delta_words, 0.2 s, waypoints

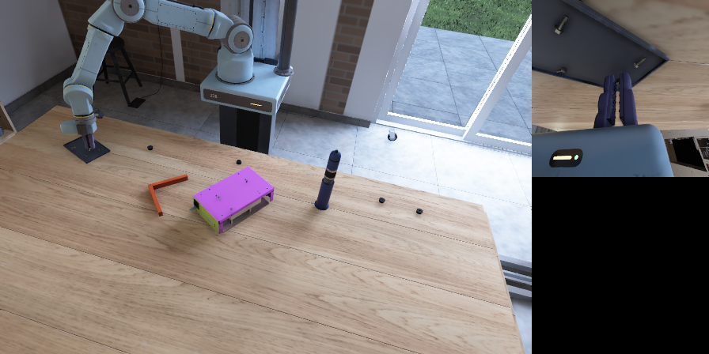R -576 794 959, 2 98 -22, 99 1 10, 6. Base. Camera 825, 5 69 73, 100 -7 0

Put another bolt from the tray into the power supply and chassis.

R right 2 up 21 near 1 ccw 1 close 6
